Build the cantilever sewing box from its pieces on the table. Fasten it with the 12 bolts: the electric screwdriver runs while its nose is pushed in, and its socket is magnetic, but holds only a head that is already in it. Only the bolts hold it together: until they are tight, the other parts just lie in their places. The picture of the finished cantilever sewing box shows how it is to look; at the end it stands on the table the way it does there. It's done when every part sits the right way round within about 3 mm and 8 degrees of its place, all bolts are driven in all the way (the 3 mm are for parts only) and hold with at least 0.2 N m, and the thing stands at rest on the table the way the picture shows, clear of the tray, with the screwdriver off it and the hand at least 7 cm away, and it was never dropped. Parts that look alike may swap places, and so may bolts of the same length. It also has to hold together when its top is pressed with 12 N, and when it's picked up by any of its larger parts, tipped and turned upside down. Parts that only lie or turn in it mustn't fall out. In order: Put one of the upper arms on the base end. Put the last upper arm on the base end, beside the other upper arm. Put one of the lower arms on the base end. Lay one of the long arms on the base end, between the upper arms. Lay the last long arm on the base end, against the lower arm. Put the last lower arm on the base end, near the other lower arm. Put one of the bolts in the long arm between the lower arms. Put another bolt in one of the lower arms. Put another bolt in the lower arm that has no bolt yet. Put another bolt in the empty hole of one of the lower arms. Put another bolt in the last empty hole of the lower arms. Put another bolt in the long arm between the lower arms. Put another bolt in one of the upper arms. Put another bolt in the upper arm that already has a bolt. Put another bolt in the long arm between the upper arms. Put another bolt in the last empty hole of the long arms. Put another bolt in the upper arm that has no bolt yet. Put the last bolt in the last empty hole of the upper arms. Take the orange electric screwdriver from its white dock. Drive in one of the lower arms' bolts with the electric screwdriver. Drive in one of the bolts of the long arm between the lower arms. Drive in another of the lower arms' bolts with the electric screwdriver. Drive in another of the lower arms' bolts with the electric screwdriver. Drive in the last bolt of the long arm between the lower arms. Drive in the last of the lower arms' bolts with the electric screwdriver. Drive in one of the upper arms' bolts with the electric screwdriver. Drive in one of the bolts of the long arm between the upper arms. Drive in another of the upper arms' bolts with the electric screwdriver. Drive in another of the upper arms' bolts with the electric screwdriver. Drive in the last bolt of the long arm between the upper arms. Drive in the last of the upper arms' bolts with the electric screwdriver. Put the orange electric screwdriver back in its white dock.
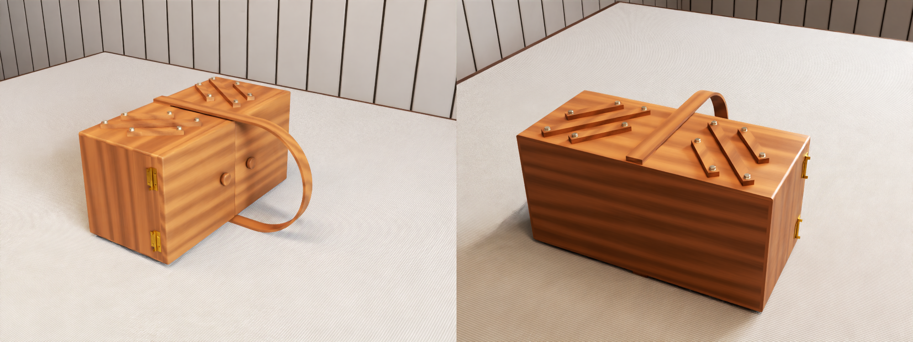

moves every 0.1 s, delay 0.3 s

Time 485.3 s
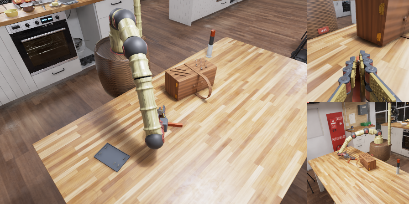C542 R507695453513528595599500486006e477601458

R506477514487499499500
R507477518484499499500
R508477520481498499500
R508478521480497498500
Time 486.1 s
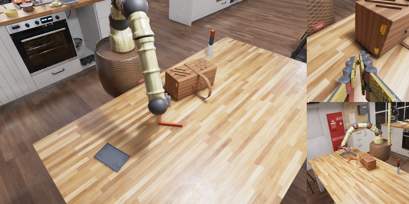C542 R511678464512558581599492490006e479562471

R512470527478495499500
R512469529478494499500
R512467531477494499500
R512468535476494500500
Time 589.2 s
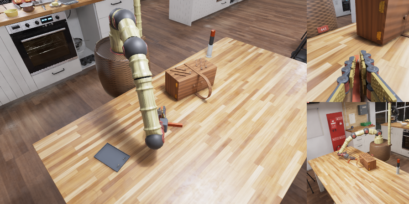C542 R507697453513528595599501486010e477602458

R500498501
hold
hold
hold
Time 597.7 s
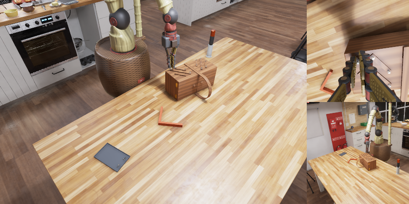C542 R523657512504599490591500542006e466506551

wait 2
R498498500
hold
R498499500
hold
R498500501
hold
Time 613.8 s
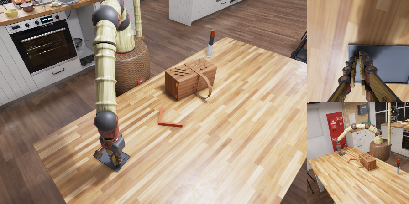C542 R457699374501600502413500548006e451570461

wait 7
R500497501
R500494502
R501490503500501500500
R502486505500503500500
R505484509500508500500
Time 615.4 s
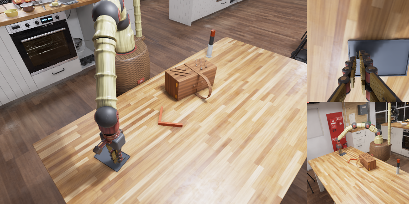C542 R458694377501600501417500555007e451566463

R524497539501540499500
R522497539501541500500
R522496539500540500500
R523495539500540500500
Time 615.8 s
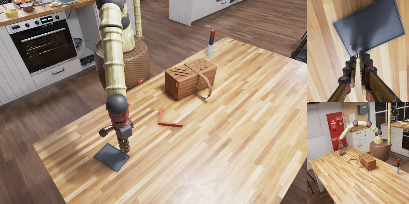C542 R466691389501600501450500587006e456556469

R524495540501540499500
R524495539501541499500
R526496538501541500500
R526495537500541500500
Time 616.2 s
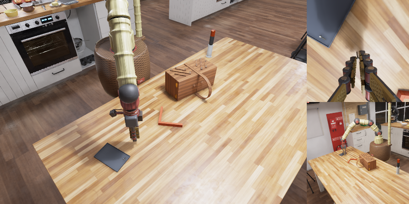C542 R475690404501600499504501600006e461547477

R525496537501540500500
R523497536501540499500
R523499536501540499500
R524498537500541500500
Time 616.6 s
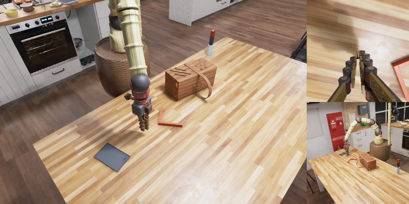C542 R485689419500600499558501582006e466540485

R526496538500541500500
R526496540500540500500
R525496540501540499500
R522499538501537499500
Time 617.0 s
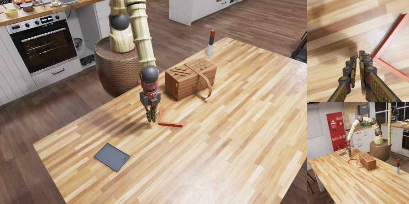C542 R496689436499600499595501531006e473535494

R519502532501532499500
R514507524500524500500
R508510515500515500500
R503511509500508499500
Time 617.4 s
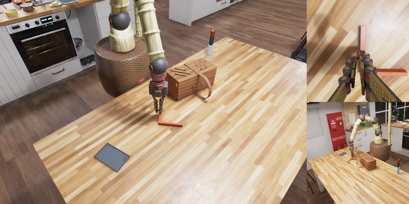C542 R504688450499600499599501486006e477532500

R500509503
R499505500
R499503499500500500500
hold
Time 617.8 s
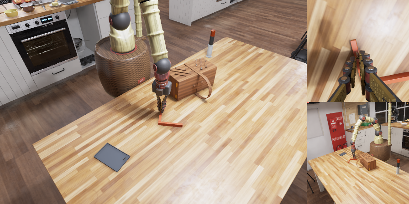C542 R507693455499600499594501466006e481533501

hold
R500498501
hold
hold
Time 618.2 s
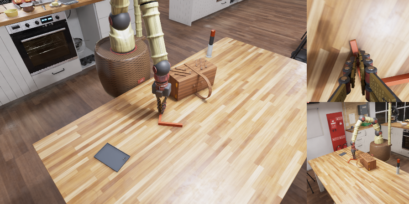C542 R507695455499600500594501466006e482535500

hold
R500499500500500500514
R500499500500500500504
hold
R499498501
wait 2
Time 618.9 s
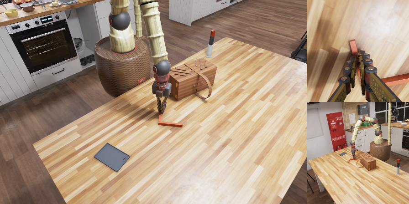C542 R507695455499600500594501466006e482535500

R500498501501499500500
R500498500502495499500
R501498500504491499500
R501497501507487498500
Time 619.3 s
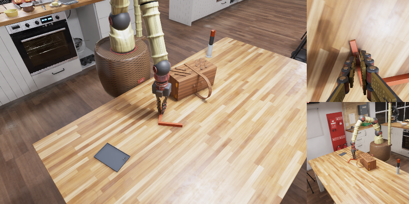C542 R507695455499600500594501466010e482535500

R500497501512487497500
R499498502516491497500
R499498502518496496500
R499498503520499496500
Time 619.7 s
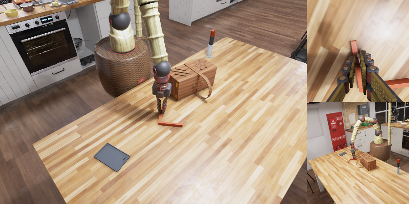C542 R508694455500600505597501477010e481536498

R499499503521500496500
R499499502521500497500
R500499500520500497500
R500499499520500497500
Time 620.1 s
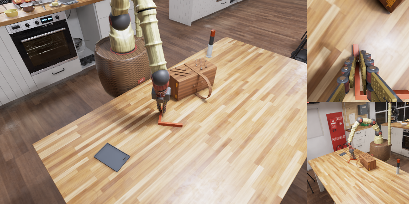C542 R508694456504596529599501485010e480542490

R499500499521500497500
R499501499521500497500
R499501499521500497500
R499500499520501497500
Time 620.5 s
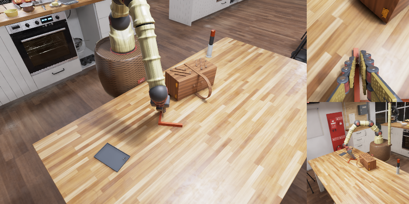C542 R508694455507583555599501486010e479554478

R499500500520501497500
R499501500520500497500
R499502501521500497500
R499503501520500498500
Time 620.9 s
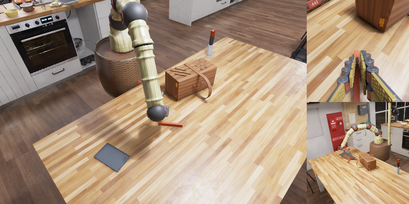C542 R508694454510564576599500486010e478571467

R499503501517500498500
R499501501513500498500
R499499502508500499500
hold
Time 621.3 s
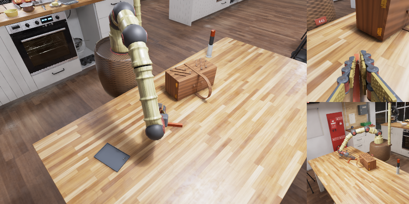C542 R507695453512540591599500486010e477592460

hold
hold
hold
hold
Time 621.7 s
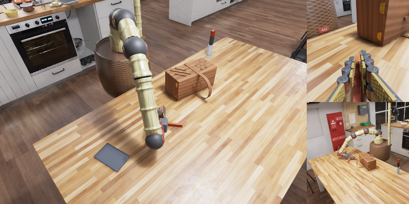C542 R507696453513528595599500487010e477602458

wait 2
R500499502
hold
R500500503
R501501502500501500490
hold
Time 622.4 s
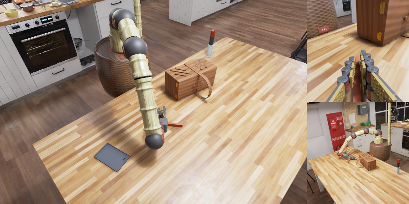C542 R507696453513528595599500487010e477602458

R500498502500500500500
hold
hold
hold
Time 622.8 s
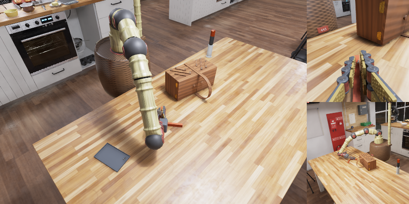C542 R507697453514528595599501486010e477603458

hold
hold
hold
hold
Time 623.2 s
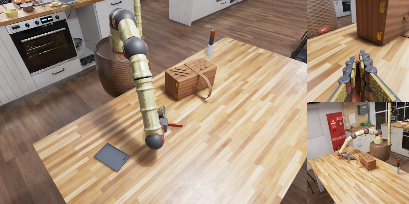C542 R507697453513528595599500486006e477602458

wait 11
R499497501
R499495501
R500489501
R500483502499500501500
R501478504496500502500
R503476507494500504500
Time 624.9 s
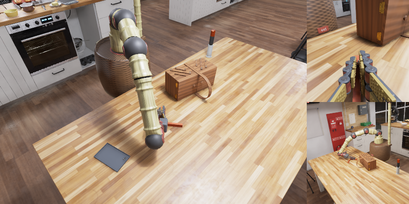C542 R507696453513528595599500486006e477601458

R507476510490501506500
R510478511487502508500
R511478513485502509500
R512478515483503510500
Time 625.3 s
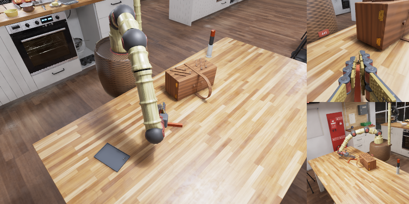C542 R508689454513532594599502486006e477591460

R513477516482503510500
R513475516482504510500
R513474515482505511500
R513473515481506511500
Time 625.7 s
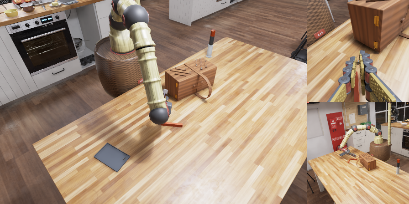C542 R513680460510555583597512480006e481562472

R515472516481506511500
R516471518480507510500
R518469521479509510500
R519467523478510510500
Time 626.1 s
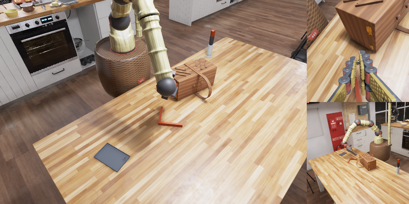C542 R517671466507573568594519470006e482544484

R522467527477512511500
R524469530476513510500
R527476533476516509500
R529484535477518508500
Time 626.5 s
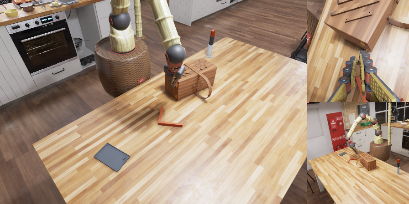C542 R524660474501590543586521453006e482524507

R528494533481518506500
R525501528485516503500
R517508520490512501500
R510510513494508500500
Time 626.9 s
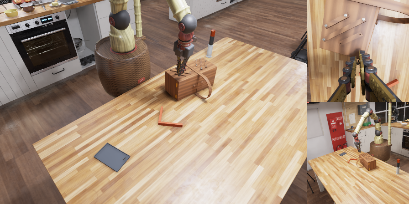C542 R535650487494599511571512431006e481511531

R504510507
R501507503
hold
hold
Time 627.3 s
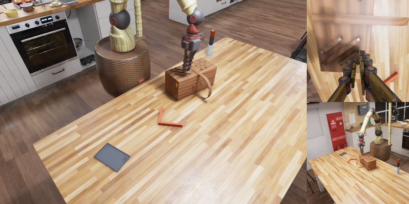C542 R544653496490599495558501419006e485511539

R498498500
hold
hold
hold
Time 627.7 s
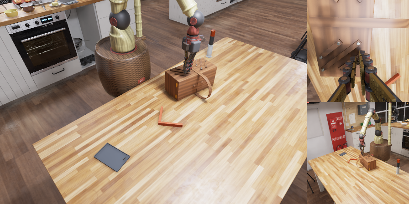C542 R544655497491599495557501418006e486512538

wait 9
R499500501499501500500
R500501502
R500502503
R500502502
R499502501
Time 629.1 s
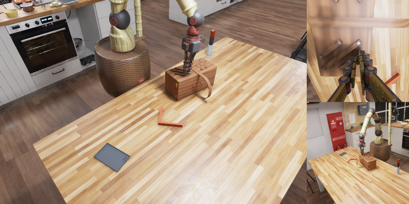C542 R544655497491599494557501418006e486512538

R498502500
R498502499
R499501499
R499500500
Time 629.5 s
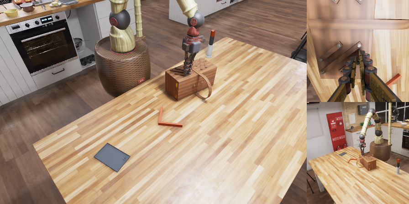C542 R545657498491599494556500417006e487513538

R499500501
R498501501
hold
R498501500
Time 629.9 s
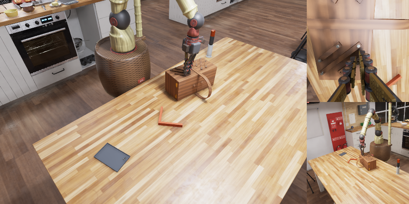C542 R545658497491599494556500417006e488513538

R498502499
R499499500
R498498500
hold
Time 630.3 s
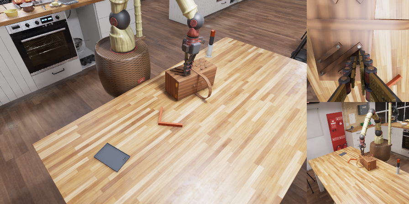C542 R545658498491599494556500417006e488513538

hold
hold
hold
R499499500
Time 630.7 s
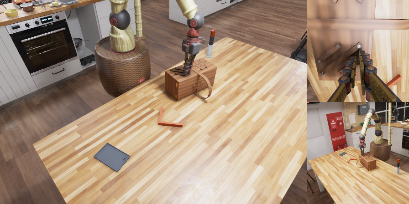C542 R544658497491599494556500417006e488513538

R499498500
R499497500
R498496500
hold
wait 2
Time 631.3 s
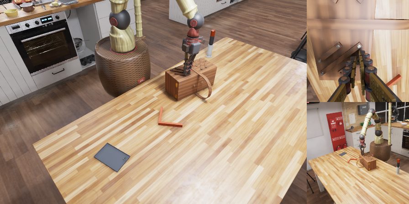C542 R545658498491599494556500417006e488513538

hold
hold
R499498500
R499498499
R500499499
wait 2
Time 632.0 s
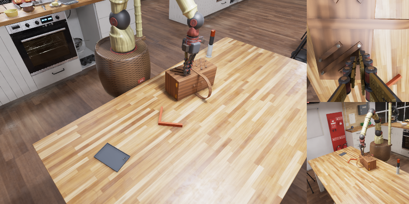C542 R544658498491599494556500417006e488513538

R497499500
R497500500
hold
R498500500
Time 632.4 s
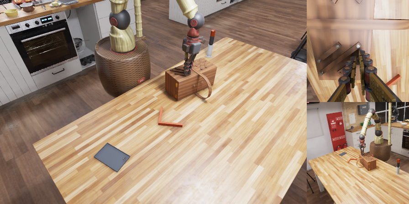C542 R545658497491599494556500417006e488513538

R498501501
R498501501
R498502501
R498498500
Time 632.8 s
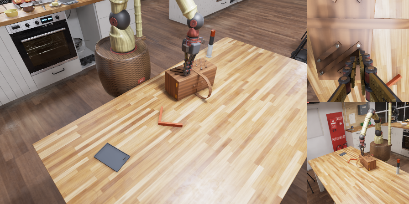C542 R544658497491599494556500417006e488513538

hold
hold
hold
hold
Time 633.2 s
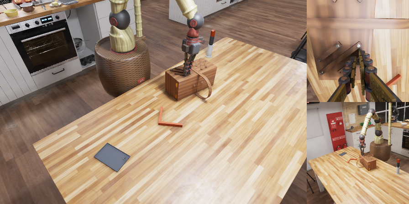C542 R544658497491599494557500417006e488513538

hold
hold
hold
R499497500
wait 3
